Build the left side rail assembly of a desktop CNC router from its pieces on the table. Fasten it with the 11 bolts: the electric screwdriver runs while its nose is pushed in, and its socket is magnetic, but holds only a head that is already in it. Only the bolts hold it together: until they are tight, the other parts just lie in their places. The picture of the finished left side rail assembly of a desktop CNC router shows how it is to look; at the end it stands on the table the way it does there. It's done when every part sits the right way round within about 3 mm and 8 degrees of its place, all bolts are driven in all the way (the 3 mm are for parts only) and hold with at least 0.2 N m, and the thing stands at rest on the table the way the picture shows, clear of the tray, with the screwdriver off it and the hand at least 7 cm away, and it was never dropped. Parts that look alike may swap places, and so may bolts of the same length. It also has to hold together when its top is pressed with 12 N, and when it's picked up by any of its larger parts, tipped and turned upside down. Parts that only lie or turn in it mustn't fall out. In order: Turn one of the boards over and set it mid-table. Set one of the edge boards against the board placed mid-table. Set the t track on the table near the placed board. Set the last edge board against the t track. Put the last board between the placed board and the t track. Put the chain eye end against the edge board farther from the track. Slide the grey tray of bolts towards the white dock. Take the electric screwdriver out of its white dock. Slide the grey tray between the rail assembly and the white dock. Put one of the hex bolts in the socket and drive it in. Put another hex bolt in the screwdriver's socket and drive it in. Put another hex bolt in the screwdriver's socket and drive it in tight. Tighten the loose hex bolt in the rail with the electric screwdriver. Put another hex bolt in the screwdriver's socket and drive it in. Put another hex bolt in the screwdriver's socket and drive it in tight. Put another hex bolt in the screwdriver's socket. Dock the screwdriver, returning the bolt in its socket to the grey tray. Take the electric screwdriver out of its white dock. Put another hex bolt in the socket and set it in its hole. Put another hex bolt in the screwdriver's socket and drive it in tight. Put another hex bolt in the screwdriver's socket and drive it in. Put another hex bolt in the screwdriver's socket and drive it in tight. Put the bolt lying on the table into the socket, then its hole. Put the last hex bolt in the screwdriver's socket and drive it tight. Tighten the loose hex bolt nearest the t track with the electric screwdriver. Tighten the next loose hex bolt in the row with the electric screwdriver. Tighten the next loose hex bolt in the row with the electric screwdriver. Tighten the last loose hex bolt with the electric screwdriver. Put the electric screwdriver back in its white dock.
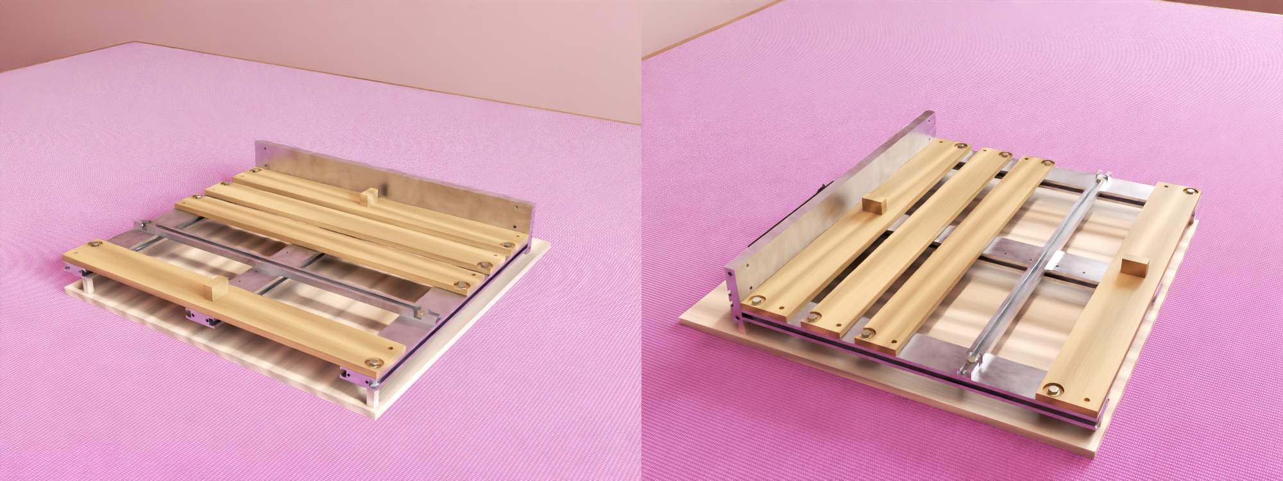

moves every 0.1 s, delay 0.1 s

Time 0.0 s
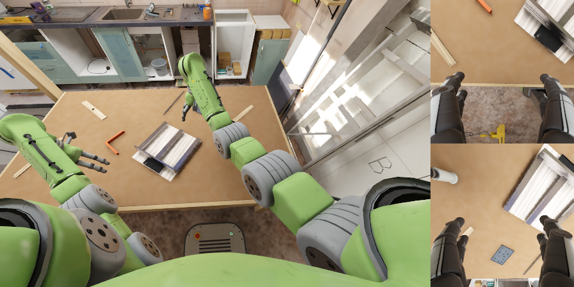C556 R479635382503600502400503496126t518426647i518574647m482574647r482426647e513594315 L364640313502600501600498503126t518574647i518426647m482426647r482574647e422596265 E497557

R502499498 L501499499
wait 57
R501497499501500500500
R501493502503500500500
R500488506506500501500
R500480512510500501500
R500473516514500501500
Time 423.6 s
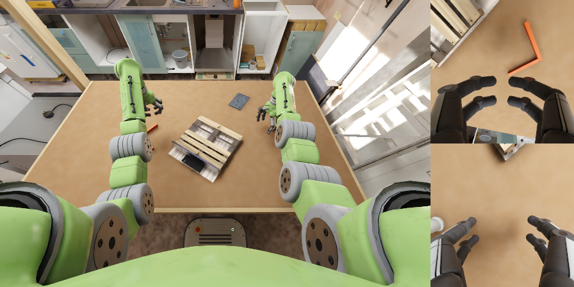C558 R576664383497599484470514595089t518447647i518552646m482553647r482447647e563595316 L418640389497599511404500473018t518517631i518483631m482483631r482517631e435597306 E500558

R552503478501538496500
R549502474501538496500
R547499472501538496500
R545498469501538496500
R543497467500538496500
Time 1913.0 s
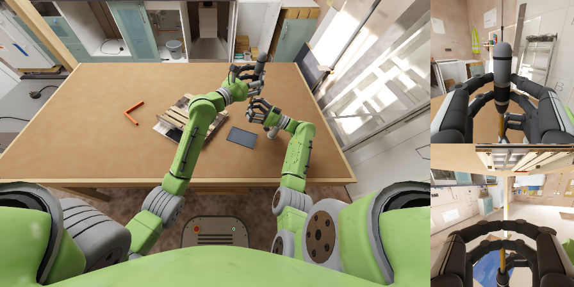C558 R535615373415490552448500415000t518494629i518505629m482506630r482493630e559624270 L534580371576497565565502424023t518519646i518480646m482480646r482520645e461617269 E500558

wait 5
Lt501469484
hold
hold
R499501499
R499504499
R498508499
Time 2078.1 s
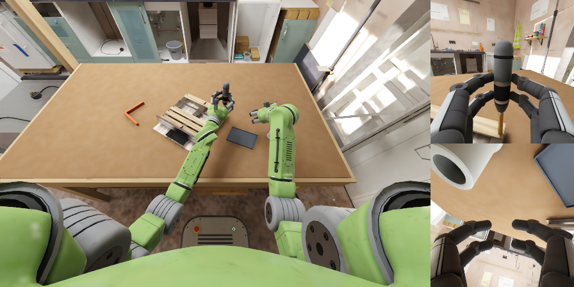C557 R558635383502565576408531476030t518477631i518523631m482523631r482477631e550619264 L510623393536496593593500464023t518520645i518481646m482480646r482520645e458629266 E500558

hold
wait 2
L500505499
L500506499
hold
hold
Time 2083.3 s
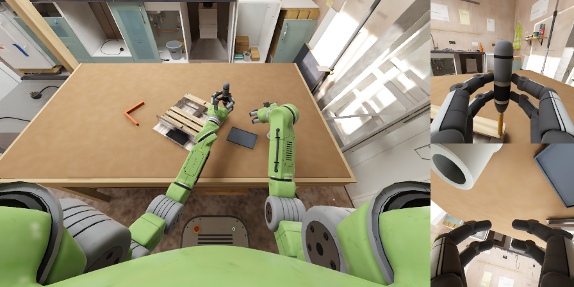C557 R558635383502565576408531476030t518477631i518523631m482523631r482477631e550619264 L510624393536496593593500464023t518520645i518481646m482480646r482519645e458629266 E500558

hold
L500503499
L500499499
L499496499
L499494499
hold
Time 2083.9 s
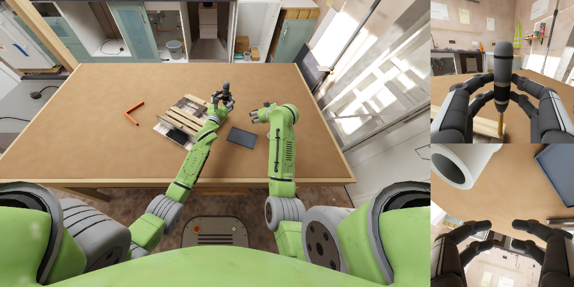C558 R558635383502565576408530476030t518477631i518523631m482523631r482477631e550619263 L510623393536497593593500464023t518520645i518480646m482480646r482520645e458629265 E500558

Lm499544473
Lt501470485i499545471m499544473
Li499545471m499544473
Li499545471m499544473
Lm499544473r499459476
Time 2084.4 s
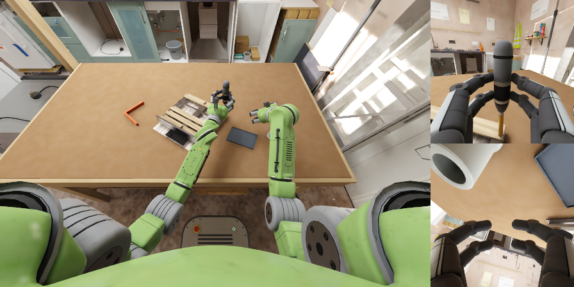C558 R558635383502565576408530476030t518477631i518523631m482523631r482477631e550619263 L510622392536497593593500464023t519520645i518480646m482480646r482520645e458628265 E500558

Lm499544473r499459476
Lm499544473r499459476
L499496498m499544473r499459476
L499493498e500502501
Re500498500 L500489499
L500488500
L500491500
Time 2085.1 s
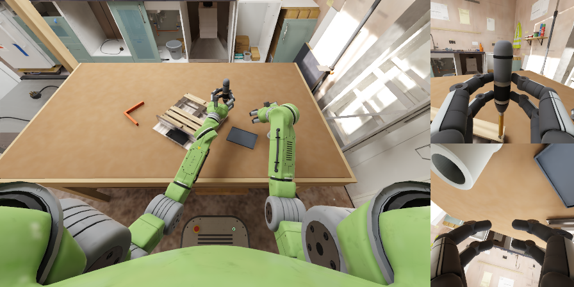C558 R558635383502565576408530476030t518477631i518523631m482523631r482477631e550620263 L510619392536497593593499464023t519520645i518480646m482480646r482520645e458628265 E500558

L500501499
L500503500
L500504500
L500503499
hold
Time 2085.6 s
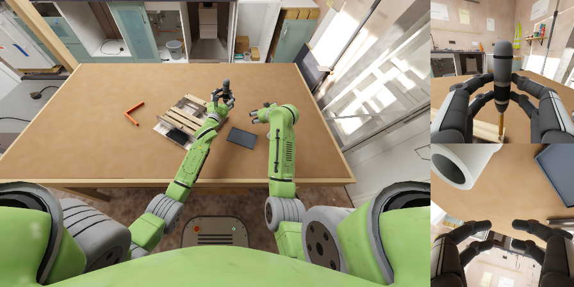C558 R558635383502565576408530476030t518477631i518523631m482523631r482477631e550619263 L510620393536497593593500464023t519520645i518480646m482480646r482520645e459628265 E500558

hold
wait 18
Lt499470485
hold
hold
hold
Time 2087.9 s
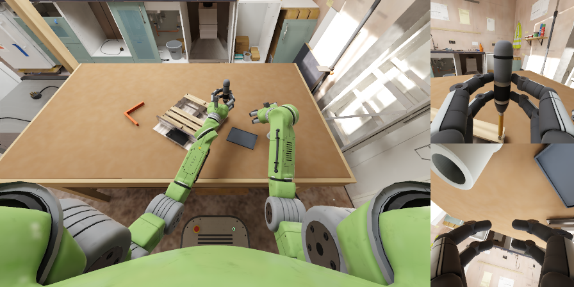C558 R558635383502565576408530476030t518477631i518523631m482523631r482477631e550619263 L511620393536497593593500464023t518520645i518480646m482480646r482520645e459628265 E500558

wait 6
L499499499
L498500499
L498502498
L499503498
L500503498
L500502499t501470485
L499501499
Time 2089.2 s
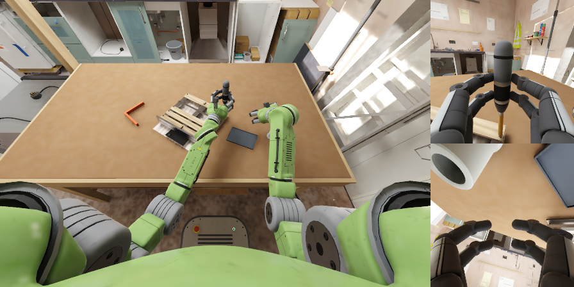C558 R558635383502565576408530476030t518477631i518523631m482523631r482477631e550619263 L510622392536497593593499464023t518520645i518480646m482480646r482520645e458629265 E500558

L499500499
hold
hold
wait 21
Lt499470485
hold
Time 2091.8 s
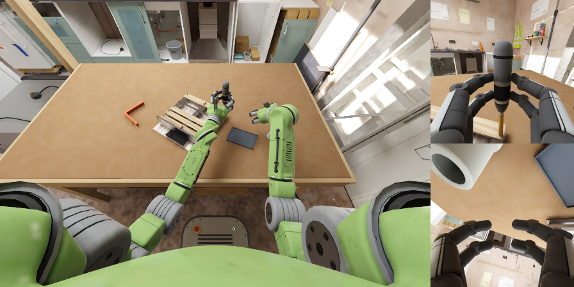C558 R558635383502565576408530476030t518477631i518523631m482523631r482477631e550619263 L510623392536497593593500464023t519520645i518480646m482480646r482520645e458629265 E500558

hold
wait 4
L500499499
L500501499
L500503499
L500504499
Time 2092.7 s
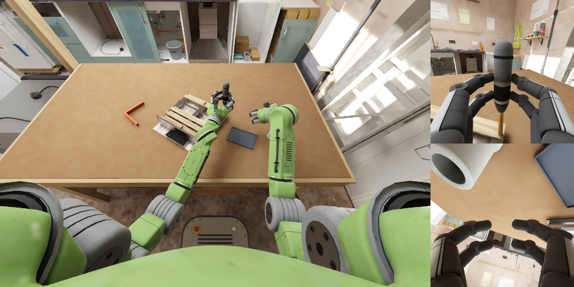C558 R558635383502565576408530476030t518477631i518523631m482523631r482477631e550619263 L510623393536497593593500464023t518520645i518480646m482480646r482520645e458629265 E500558

L500506499
L500507499
L499506499
hold
hold
Lt501470485
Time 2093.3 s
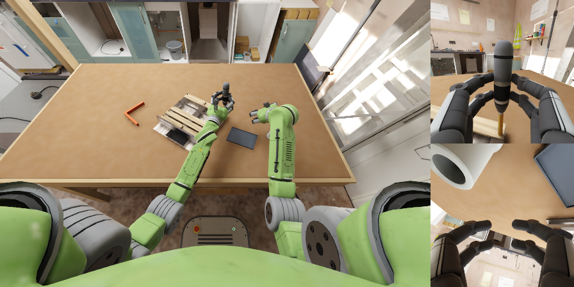C557 R558635383502565576408531476030t518477631i518523631m482523631r482477631e550619263 L510624393536496593593500464023t518520645i518481646m482480646r482519645e458630266 E500558

hold
Le500507500
Re500500500 L499506499
L500506499
Lt499470485
hold
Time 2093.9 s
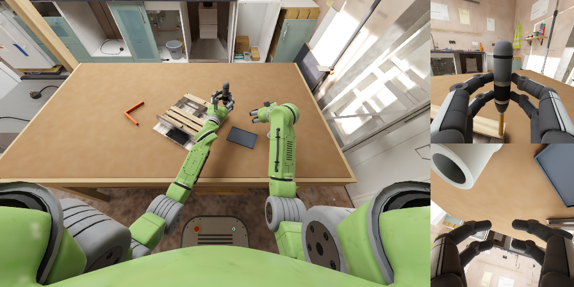C557 R558634383502565576408531477030t518477631i518523631m482523631r482477631e550618263 L510623393536496593593500464023t519520645i518480646m482480646r482520645e458630266 E500558

L499505499
L499506499
hold
L499506499
hold
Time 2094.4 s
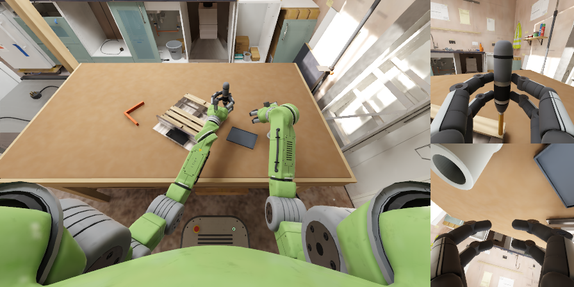C557 R558635383502565576408531476030t518477631i518523631m482523631r482477631e550618263 L510624393536496593593499464023t518520645i518480646m482480646r482520645e458630266 E500558

hold
hold
L499506499
hold
hold
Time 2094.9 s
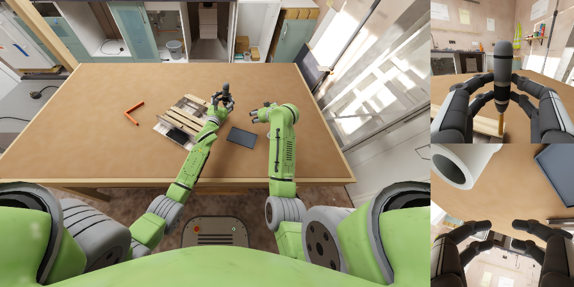C557 R558635383502565576408531476030t518477631i518523631m482523631r482477631e550618263 L510624393536496593593499464023t518520645i518480646m482480646r482520645e458630266 E500558

L499506499
hold
hold
L499506500
hold
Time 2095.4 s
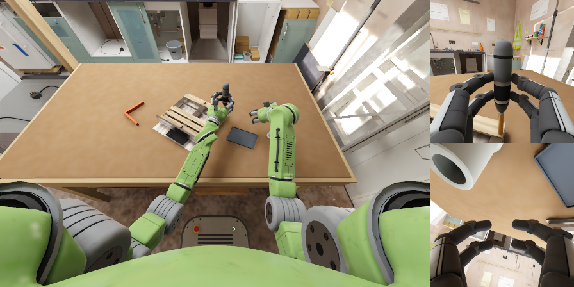C557 R558635383502565576408531476030t518477631i518523631m482523631r482477631e550618263 L510624393536496593593499464023t518520645i518480646m482480646r482520645e458630266 E500558

L499507499
hold
hold
hold
hold
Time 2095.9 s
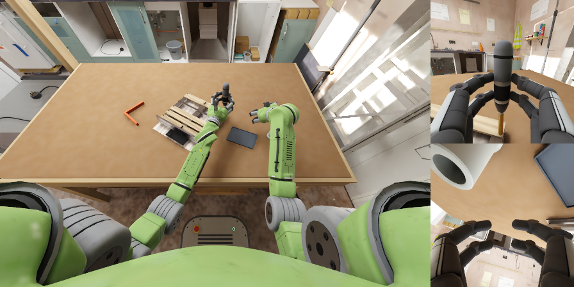C557 R558635383502565576408531476030t518477631i518523631m482523631r482477631e550619264 L510625393536496593593499464023t518520645i518480646m482480646r482520645e458631266 E500558

hold
L499507499
hold
hold
hold
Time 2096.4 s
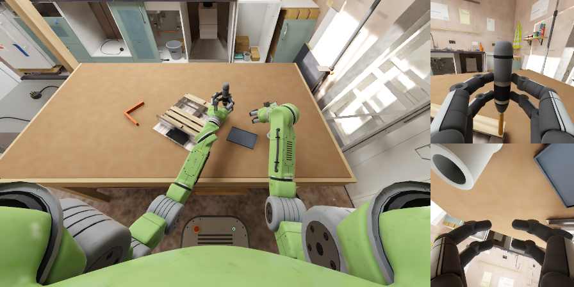C557 R558635383502565576408531476030t518477631i518523631m482523631r482477631e550619264 L510625393536496593593499464023t518520645i518480646m482480646r482520645e458631266 E500558

hold
L499507499
hold
hold
Lt500466482i500540476m500539478r500455472
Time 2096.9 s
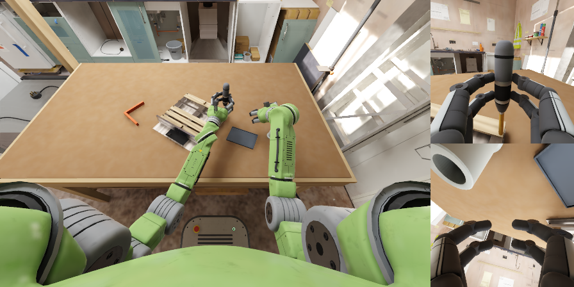C557 R558635383502565576408531476030t518477631i518523631m482523631r482477631e550619264 L510625393536496593593499464023t518522647i518483644m482482644r482522647e458631266 E500558

L501507498i500535481m500535483r500452470
Li500534482m500533484
Lt500464480i500536479m500536481
Lt500466482i500540476m500540478
Lt500468483i500543472m500543474r500457473
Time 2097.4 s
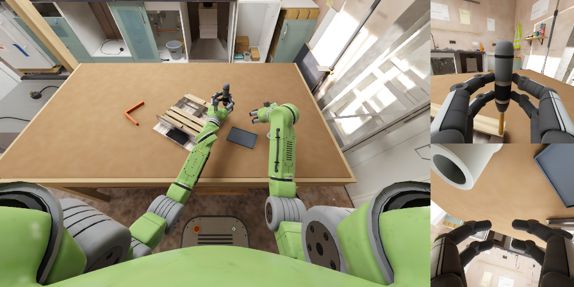C557 R558635383502565576408531476030t518477631i518523631m482523631r482477631e550619264 L510625393536496593593499464024t518521646i518481646m482481646r482521646e458631266 E500558

Lt500469484r500458474
L499508499r500458475
hold
L499507499
hold
